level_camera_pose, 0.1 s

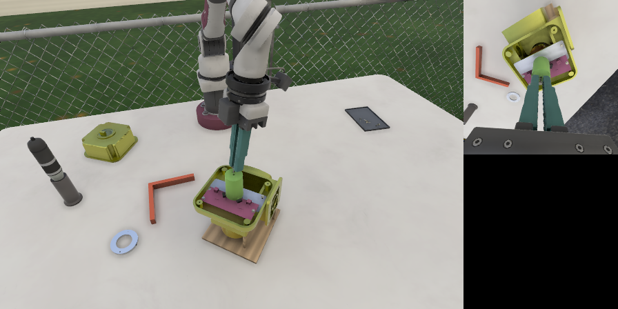R -3 341 370, -14 99 -7, 51 1 -86, 6. Camera 561, -2 65 76, 100 4 0
R499585342486599493551501414006

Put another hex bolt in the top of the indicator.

R499586342486599493551501414000
